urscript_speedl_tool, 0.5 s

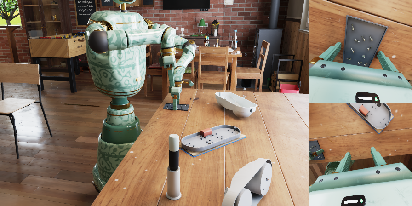R 75 296 1166, 13 99 -7, -12 -6 -99, 60. L 121 526 1504, -1 100 0, -23 0 -97, 110. Base. Camera 542, -1 32 95, 100 2 0

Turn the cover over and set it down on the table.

speedl(in_tool([0.000, 0.000, 0.000, 0.00, 0.00, 0.00]), a=5) # right
rq_move(116) # right
speedl(in_tool([-0.001, 0.000, -0.093, 0.00, 0.00, 0.00]), a=5) # left
rq_move(0) # left
set_base([0.000, 0.000, 0.000])
